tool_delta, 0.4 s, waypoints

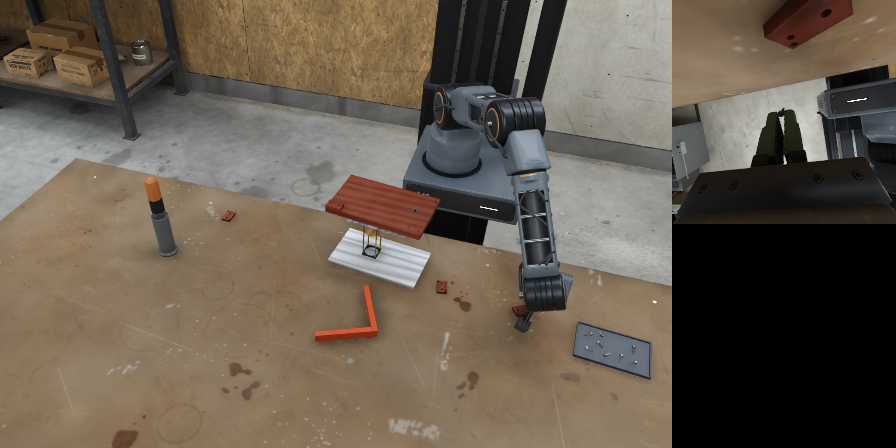R 460 910 893, 35 54 76, -91 -1 42, 6. Base. Camera 979, 0 65 76, 100 0 0

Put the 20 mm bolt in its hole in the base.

R434629434509546508494 B500500500
